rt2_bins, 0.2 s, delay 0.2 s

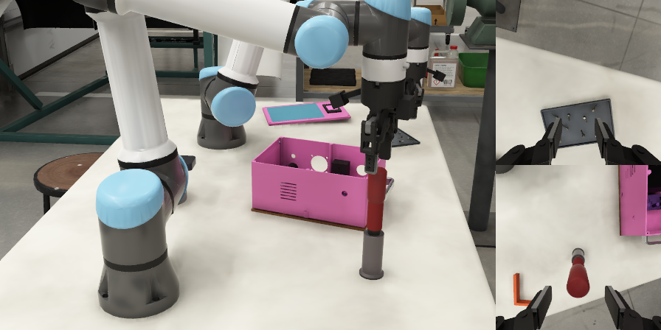R 491 -291 246, 0 0 -100, 36 93 0, 70. L 622 514 89, 0 0 -100, 26 -97 0, 45. Camera 427 -1422 690, -14 91 -38, 99 15 -2

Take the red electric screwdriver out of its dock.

0 128 127 118 128 128 128 76 128 127 128 128 128 112 227
